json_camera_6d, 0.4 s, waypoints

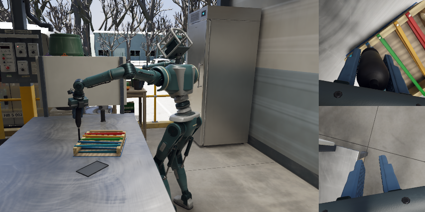R -190 -204 2417, -24 83 50, 78 -14 61, 24. L -514 62 1459, -18 90 39, 74 -13 66, 36. Base. Camera 1387, 1 -97 -22
{"right": {"position": [-0.190, -0.204, 2.417], "rotation": [-0.583, -0.534, 0.612, 0.776, -0.144, 0.613], "gripper": 0.024}, "left": {"position": [-0.514, 0.062, 1.459], "rotation": [-0.646, -0.407, 0.646, 0.741, -0.133, 0.658], "gripper": 0.036}, "base": [0.000, 0.000, 0.000]}

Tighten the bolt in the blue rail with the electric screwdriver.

{"right": {"position": [-0.191, -0.204, 2.416], "rotation": [-0.583, -0.534, 0.613, 0.776, -0.144, 0.613], "gripper": 0.024}, "left": {"position": [-0.514, 0.068, 1.461], "rotation": [-0.648, -0.405, 0.646, 0.741, -0.138, 0.657], "gripper": 0.001}, "base": [0.000, 0.000, 0.000]}
